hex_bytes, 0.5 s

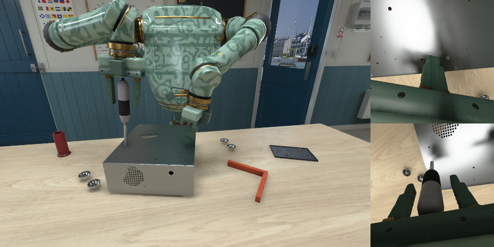R -178 113 493, -10 99 3, 99 10 -7, 60. L 9 245 498, -20 98 8, 36 0 93, 0. Base. Camera 364, 0 35 94, 100 1 0

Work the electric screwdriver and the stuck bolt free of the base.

800800800800800800746800800800800800800FF6800800800
